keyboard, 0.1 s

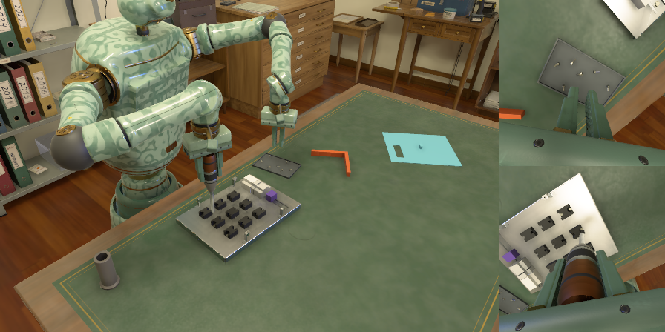R -105 573 800, 1 100 0, -88 0 -47, 38. L 92 670 1112, 0 100 -1, -96 0 27, 11. Base. Camera 775, 0 57 82, 100 1 0

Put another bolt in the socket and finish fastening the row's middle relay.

R> x10 L> d3 f4 e8
